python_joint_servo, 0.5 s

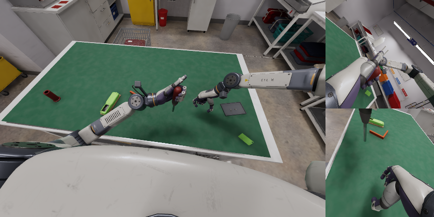R joints 100 41 -134 97 -52 36 147, 471 -172 98, -34 -8 -94, 40 89 -22, 39, tips 16 8 120, 16 81 114, 6 43 74, -10 40 66, -21 39 60. L joints 14 32 -42 120 107 -22 29, 391 -57 301, -35 -92 17, -94 35 0, 0, tips 64 -97 78, 21 -36 83, 5 -31 73, -11 -29 69, -29 -45 77. Torso joints 724. Base. Head 9 60. Camera 116 10 658, 49 8 -87, 15 -99 0
right.servo_j([1.745, 0.722, -2.342, 1.686, -0.905, 0.620, 2.565])
right.gripper.move(0.039)
right.move_thumb(0.016, 0.008, 0.120)
right.move_index(0.016, 0.081, 0.114)
right.move_middle(0.006, 0.043, 0.074)
right.move_ring(-0.010, 0.040, 0.066)
right.move_little(-0.021, 0.039, 0.060)
left.servo_j([0.251, 0.565, -0.731, 2.096, 1.865, -0.392, 0.498])
left.gripper.move(0.000)
left.move_thumb(0.064, -0.097, 0.078)
left.move_index(0.021, -0.036, 0.083)
left.move_middle(0.005, -0.031, 0.073)
left.move_ring(-0.011, -0.029, 0.069)
left.move_little(-0.029, -0.045, 0.077)
torso.move(0.724)
base.move(0.000, 0.000, 0.000)
head.move(0.151, 1.047)

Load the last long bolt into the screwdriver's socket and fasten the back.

right.servo_j([1.539, 0.927, -2.113, 1.464, -0.830, 0.811, 1.939])
right.gripper.move(0.011)
right.move_thumb(0.018, 0.030, 0.106)
right.move_index(0.018, 0.066, 0.108)
right.move_middle(0.006, 0.044, 0.075)
left.servo_j([0.148, 0.785, -0.435, 2.167, 2.055, -0.503, 0.471])
left.move_thumb(0.064, -0.096, 0.080)
left.move_index(0.021, -0.038, 0.074)
left.move_middle(0.005, -0.034, 0.067)
left.move_ring(-0.011, -0.031, 0.065)
left.move_little(-0.029, -0.044, 0.075)
torso.move(0.725)
head.move(0.148, 1.046)
